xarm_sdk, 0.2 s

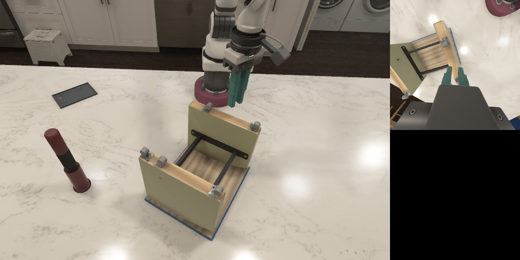R 335 13 242, 1 1 -100, -60 80 0, 15. Camera 796 -96 610, -69 2 -72, -1 100 4
arm.set_servo_cartesian([335.4, 13.0, 242.4, 179.8, 0.6, -142.8])
arm.set_gripper_position(159)

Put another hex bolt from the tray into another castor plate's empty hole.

arm.set_servo_cartesian([314.4, -34.4, 244.8, 180.2, 0.3, -136.4])
